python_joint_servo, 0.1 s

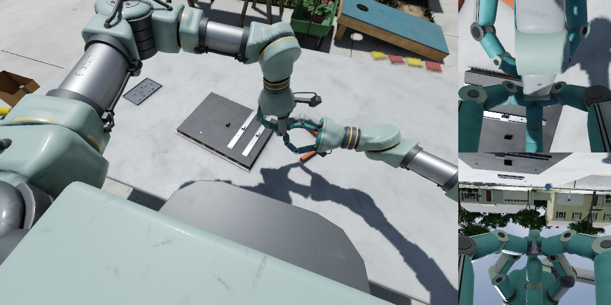R joints 63 42 -89 94 -31 41 6, 479 -6 919, -2 98 -20, -89 8 45, 19, tips 0 -18 133, 15 9 133, -15 8 132. L joints 91 22 -98 100 -112 84 -97, 478 16 913, -1 -20 -98, -86 -49 11, 0, tips 0 8 132, 8 -5 132, -5 -3 132. Torso joints 359. Base. Head 20 59. Camera 91 22 1378, 49 18 -86, 34 -94 0
right.servo_j([1.100, 0.726, -1.549, 1.633, -0.534, 0.716, 0.107])
right.gripper.move(0.019)
right.move_thumb(0.000, -0.018, 0.133)
right.move_index(0.015, 0.009, 0.133)
right.move_middle(-0.015, 0.008, 0.132)
left.servo_j([1.588, 0.388, -1.715, 1.751, -1.950, 1.460, -1.689])
left.gripper.move(0.000)
left.move_thumb(0.000, 0.008, 0.132)
left.move_index(0.008, -0.005, 0.132)
left.move_middle(-0.005, -0.003, 0.132)
torso.move(0.359)
base.move(0.000, 0.000, 0.000)
head.move(0.348, 1.021)

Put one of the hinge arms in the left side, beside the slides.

right.servo_j([1.098, 0.722, -1.550, 1.633, -0.534, 0.711, 0.108])
right.move_middle(-0.016, 0.009, 0.133)
left.gripper.move(0.001)
left.move_thumb(0.000, 0.005, 0.130)
left.move_index(0.005, 0.000, 0.129)
left.move_middle(-0.003, -0.002, 0.130)
head.move(0.345, 1.021)
